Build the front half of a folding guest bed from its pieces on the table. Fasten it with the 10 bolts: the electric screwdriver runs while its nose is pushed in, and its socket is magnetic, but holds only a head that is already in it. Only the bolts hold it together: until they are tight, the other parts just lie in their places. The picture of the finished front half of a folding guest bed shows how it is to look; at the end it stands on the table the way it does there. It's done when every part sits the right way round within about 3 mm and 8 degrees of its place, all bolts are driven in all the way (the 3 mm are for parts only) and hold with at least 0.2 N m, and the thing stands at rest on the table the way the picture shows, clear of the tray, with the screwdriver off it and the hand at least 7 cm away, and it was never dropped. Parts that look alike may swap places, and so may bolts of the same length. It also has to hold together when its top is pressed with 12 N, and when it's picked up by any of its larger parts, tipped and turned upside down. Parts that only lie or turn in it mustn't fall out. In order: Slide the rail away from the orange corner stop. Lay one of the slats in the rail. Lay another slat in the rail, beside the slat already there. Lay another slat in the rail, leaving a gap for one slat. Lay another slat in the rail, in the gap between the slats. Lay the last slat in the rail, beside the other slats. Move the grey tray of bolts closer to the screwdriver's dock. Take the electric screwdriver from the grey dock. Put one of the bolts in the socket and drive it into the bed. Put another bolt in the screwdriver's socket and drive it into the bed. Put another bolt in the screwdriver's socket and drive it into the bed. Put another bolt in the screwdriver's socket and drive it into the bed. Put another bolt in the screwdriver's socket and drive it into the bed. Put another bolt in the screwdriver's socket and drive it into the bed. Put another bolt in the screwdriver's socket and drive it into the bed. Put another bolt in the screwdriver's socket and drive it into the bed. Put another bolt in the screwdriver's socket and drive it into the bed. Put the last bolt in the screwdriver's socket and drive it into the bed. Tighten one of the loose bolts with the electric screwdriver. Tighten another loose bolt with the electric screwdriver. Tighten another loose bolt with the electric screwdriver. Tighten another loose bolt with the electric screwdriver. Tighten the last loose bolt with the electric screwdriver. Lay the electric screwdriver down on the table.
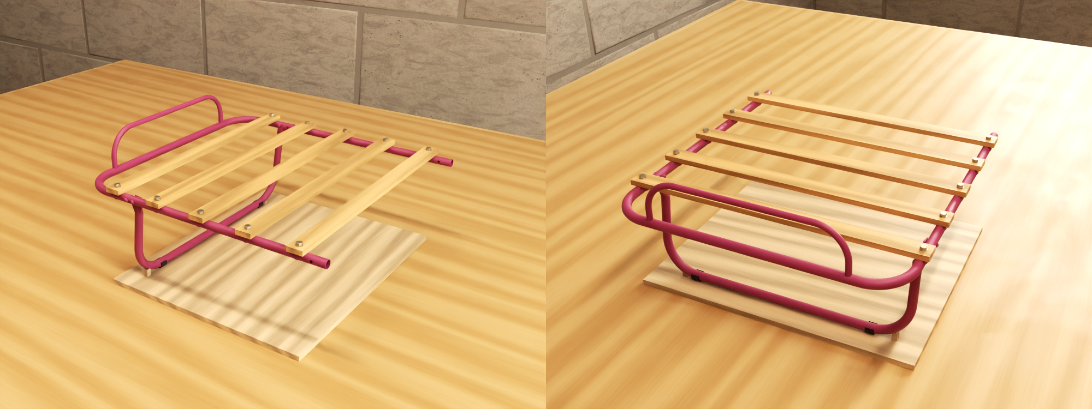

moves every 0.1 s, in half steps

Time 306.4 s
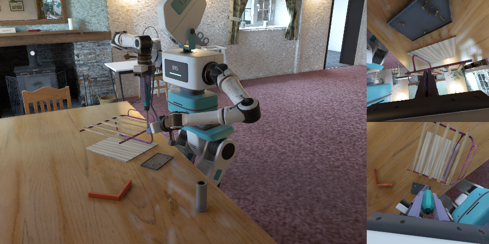C520 R452609614499600501541500591028e416545679 L452647614447545572419500441002e560602550

hold
hold
hold
R500494500 L502500497
R497480501 L510494485
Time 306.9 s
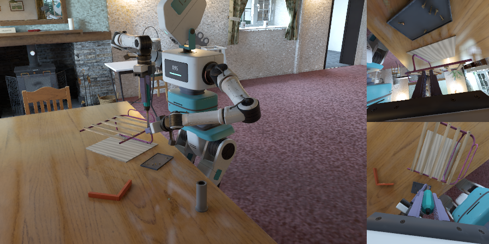C520 R452608613500600500541500591028e416545679 L452646613447544572419500441012e561602550

R489466505 L517488475501498496500
R462470517 L522496474498492482500
R435484531 L525508481496486466500
R415494539 L522520489496480456500
R409498542e463508562 L519526493494476452500
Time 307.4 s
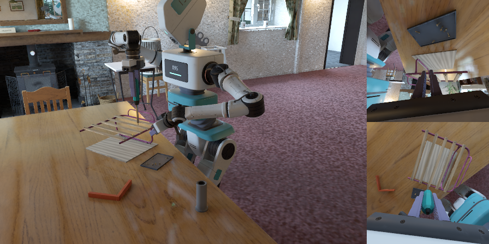C520 R437603621500600500541500591028e410545688 L458648608452560565430519431012e564596550

R409498542 L518526495492472451500
R410498540 L519526496492470451500
R409500542 L519526493491468456500
R405500544 L519526493489464456500
R405500544 L521524495488462458500
